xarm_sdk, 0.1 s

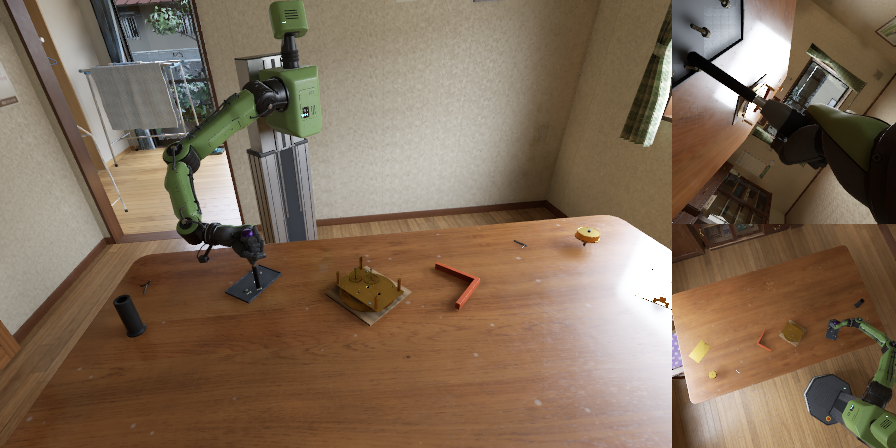R 495 -511 918, 99 -12 -6, 12 99 -4, 0, tips 35 65 102, 20 38 68, 5 36 68, -9 33 62. Base. Camera 1193 -865 1440, -64 58 -51, 70 72 -6
arm.set_servo_cartesian([494.9, -510.9, 918.0, -146.8, 85.9, -153.8])
arm.set_gripper_position(0)
arm.move_thumb(35.0, 65.2, 102.1)
arm.move_index(19.9, 37.5, 68.5)
arm.move_middle(5.2, 36.3, 67.9)
arm.move_ring(-9.3, 33.3, 61.9)
base.move(0.0, 0.0, 0.0)

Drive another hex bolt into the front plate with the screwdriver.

arm.set_servo_cartesian([496.0, -513.2, 918.4, -145.8, 85.6, -153.5])
arm.move_thumb(33.1, 69.3, 99.6)
arm.move_index(21.8, 45.6, 55.5)
arm.move_middle(6.2, 43.3, 58.9)
arm.move_ring(-10.4, 43.3, 53.4)
base.move(-0.4, 0.0, 0.0)
